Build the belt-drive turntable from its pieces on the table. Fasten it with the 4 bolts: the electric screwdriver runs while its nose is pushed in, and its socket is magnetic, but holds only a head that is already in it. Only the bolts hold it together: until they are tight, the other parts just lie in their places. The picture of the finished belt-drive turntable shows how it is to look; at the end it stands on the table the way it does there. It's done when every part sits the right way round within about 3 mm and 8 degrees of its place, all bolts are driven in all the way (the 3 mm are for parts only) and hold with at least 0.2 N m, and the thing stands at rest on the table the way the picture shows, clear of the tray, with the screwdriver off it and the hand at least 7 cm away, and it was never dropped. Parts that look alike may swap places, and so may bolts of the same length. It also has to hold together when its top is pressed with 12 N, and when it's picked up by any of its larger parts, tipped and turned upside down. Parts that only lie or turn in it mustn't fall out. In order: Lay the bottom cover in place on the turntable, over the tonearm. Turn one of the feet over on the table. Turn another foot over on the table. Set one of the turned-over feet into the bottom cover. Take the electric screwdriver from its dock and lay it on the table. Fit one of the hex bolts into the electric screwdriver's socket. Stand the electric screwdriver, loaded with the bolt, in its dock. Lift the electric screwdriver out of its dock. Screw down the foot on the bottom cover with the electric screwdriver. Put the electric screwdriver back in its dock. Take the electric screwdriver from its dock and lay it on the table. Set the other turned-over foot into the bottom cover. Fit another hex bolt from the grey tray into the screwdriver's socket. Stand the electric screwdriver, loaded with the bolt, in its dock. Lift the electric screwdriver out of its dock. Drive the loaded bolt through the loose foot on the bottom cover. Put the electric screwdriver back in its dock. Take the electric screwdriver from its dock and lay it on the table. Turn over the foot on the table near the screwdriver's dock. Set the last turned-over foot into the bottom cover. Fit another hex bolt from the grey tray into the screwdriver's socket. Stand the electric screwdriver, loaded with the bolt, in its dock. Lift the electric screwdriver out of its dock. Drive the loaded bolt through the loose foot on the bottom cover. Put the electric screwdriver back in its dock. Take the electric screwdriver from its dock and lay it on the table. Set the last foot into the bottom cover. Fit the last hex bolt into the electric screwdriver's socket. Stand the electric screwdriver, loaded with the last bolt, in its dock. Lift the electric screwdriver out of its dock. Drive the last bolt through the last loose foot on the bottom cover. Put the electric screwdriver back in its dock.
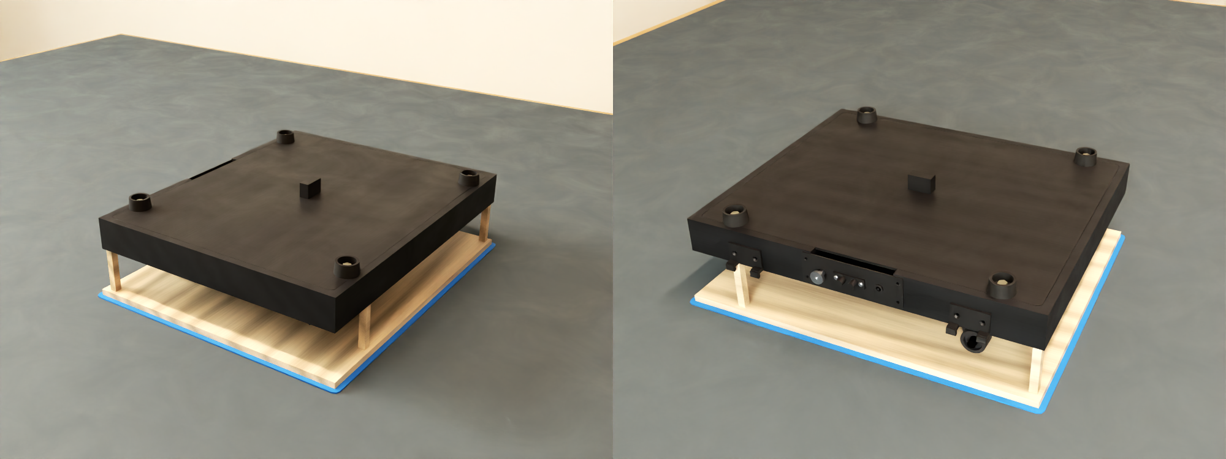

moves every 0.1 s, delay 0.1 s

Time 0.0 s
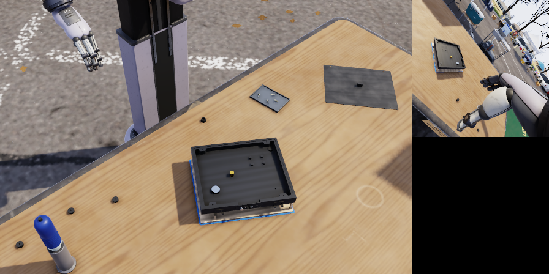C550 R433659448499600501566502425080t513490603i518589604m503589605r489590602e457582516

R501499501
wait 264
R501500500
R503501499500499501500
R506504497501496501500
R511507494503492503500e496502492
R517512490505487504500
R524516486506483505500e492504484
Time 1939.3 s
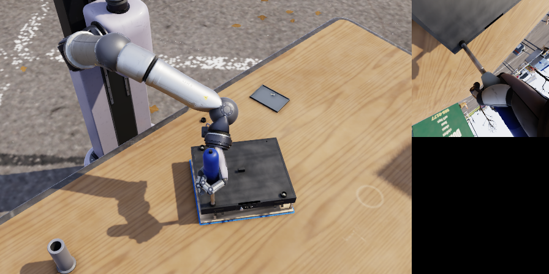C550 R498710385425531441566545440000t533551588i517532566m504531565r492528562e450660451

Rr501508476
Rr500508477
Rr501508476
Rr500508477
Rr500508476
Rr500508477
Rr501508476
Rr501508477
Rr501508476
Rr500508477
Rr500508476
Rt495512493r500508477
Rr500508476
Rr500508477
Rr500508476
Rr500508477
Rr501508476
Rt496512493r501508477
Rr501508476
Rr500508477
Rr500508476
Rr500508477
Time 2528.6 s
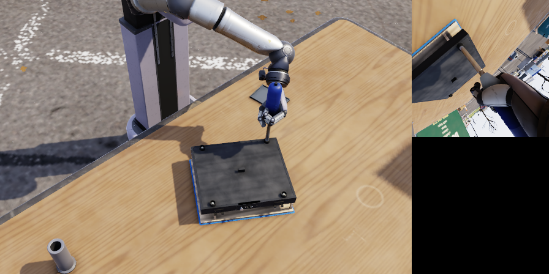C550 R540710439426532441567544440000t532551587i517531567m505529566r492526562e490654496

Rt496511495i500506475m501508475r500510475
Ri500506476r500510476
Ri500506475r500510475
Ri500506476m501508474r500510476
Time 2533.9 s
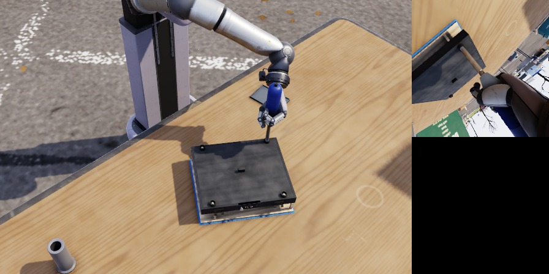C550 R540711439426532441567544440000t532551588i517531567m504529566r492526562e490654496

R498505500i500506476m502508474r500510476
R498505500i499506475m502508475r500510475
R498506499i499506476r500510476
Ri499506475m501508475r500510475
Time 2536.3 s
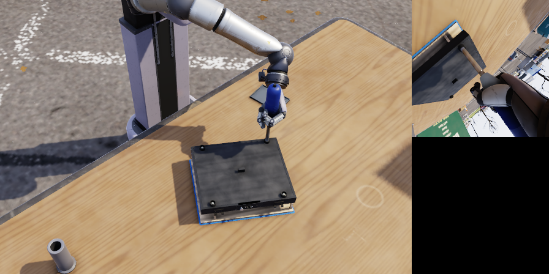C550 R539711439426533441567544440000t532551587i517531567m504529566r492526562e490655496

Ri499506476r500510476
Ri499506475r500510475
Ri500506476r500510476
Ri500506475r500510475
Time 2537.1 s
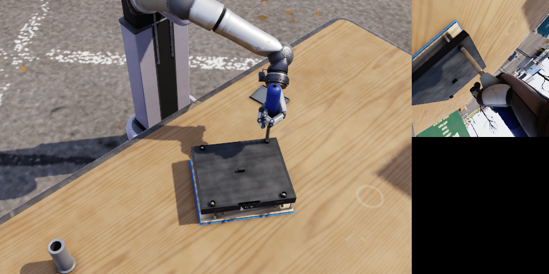C550 R539711439426533441567544440000t532551587i517531567m504529566r492526562e490655496

Ri500506476r500510476
Ri500506475r500510475
Ri500506476r500510476
Ri500506475r500510475
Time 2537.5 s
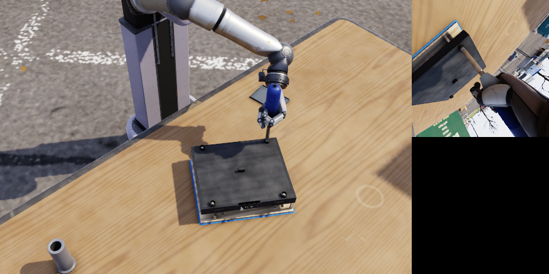C550 R539711439426533441567544440000t532551587i517531567m504529566r492526562e490655496

Ri500506476r500510476
Ri500506475r500510475
Ri500506476m502508475
Ri500506475r500510476
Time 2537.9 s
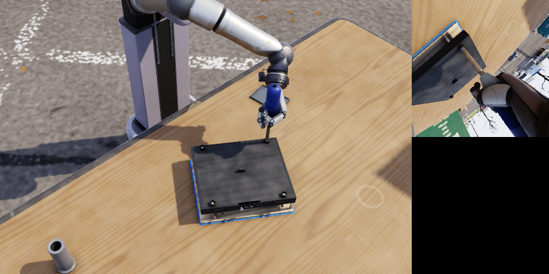C550 R539711439426533441567544440000t532551587i517531567m505529566r492526562e490655496

Ri500506476
Ri499506475r500510475
Ri499506476
Ri499506475m501508475r500510476
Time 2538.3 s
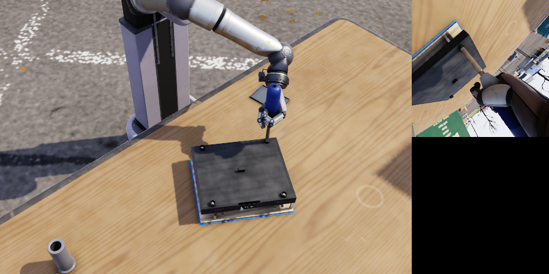C550 R539711439426533441567544440000t532551587i516531567m505529566r492526562e490655496

Ri500506476
Ri500506475r500510475
Ri500506476r500510476
Ri500506475
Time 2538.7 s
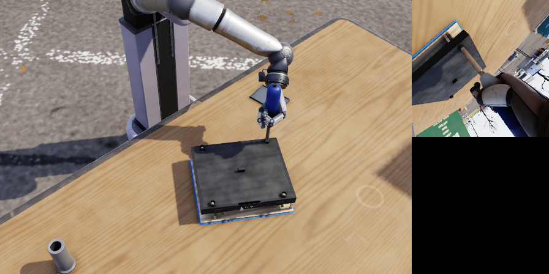C550 R539711439426533441567544440000t532551587i517531567m505529566r492526562e490655496

Ri500506476r500510475
Ri500506475
Ri500506476r500510476
Ri500506475
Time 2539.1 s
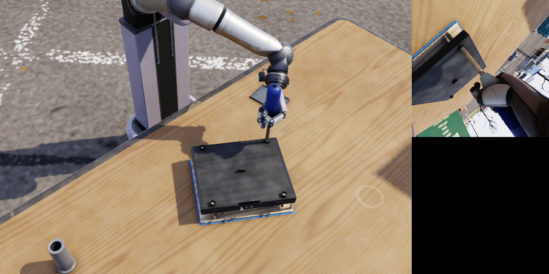C550 R539711439426533441567544440000t532551587i517531567m505529566r492526562e490655496

Ri500506476r501510475
Ri500506475r500510476
Ri500506476
Ri500506475r500510475
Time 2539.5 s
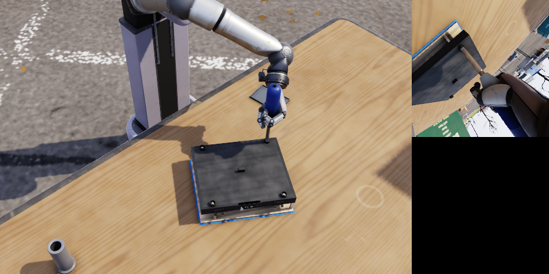C550 R539711439426533441567544440000t532551587i517531567m505529566r492526562e490655496

Ri500506476r500510476
Ri499506475
Ri499506476r500510475
Ri499506475r500510476
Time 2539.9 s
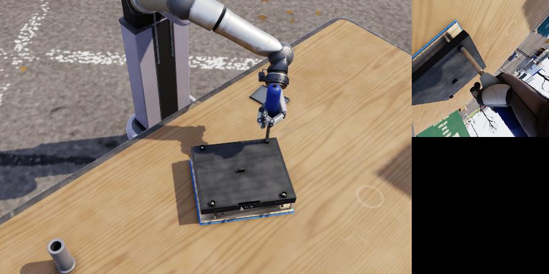C550 R539711439426533441567544440000t532551587i516531567m505529566r492526562e490655496

Ri500506476
Ri500506475r500510475
Ri500506476r500510476
Ri500506475
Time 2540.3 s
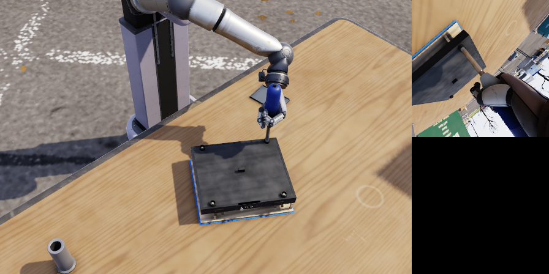C550 R539711439426533441567544440000t532551587i517531567m505529566r492526562e490655496

Ri500506476r501510475
Ri500506475r500510476
Ri500506476
Ri500506475r500510475
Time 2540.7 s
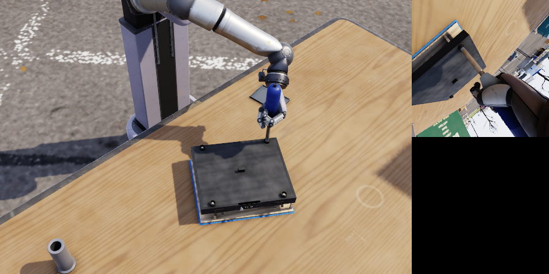C550 R539711439426533441567544440000t532551587i517531567m505529566r492526562e490655496

Ri500506476r500510476
Ri500506475m501508475
Ri500506476r500510475
Ri500506475r500510476
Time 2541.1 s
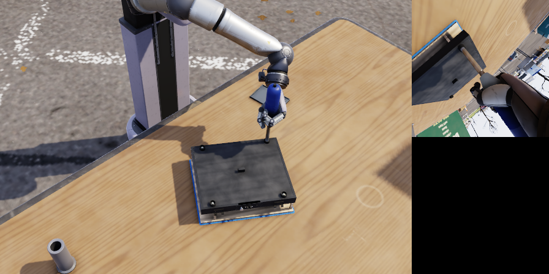C550 R539711439426533441567544440000t532551587i517531567m505529566r492526562e490655496

Ri500506476
R500504500i499506475r500510475
R500502501i499506476r500510476
R501500501i499506475
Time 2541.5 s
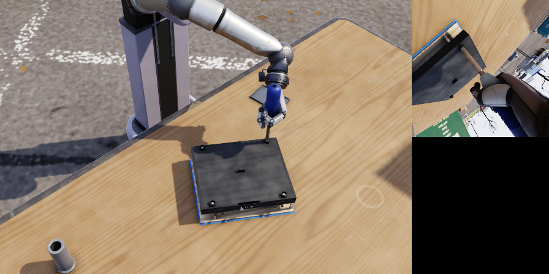C550 R539711439426533441567544440000t532551587i516531567m505529566r492526562e490655496

R502498502i500506476r500510475
R502495502i500506475r500510476
R502493502i500506476
R501491502i500506475r500510475
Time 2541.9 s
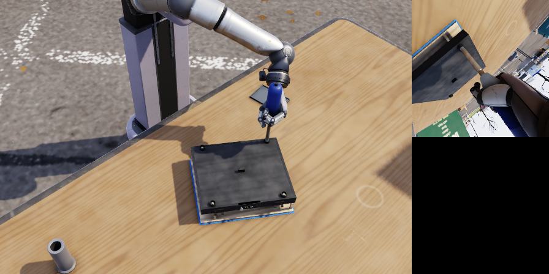C550 R540710439426532441567544440000t532551587i517531567m504529566r492526562e490654496

R501488502i500506476r500510476
R501485502i500506475
R502483503i500506476r501510475
R503485504i500506475r500510476
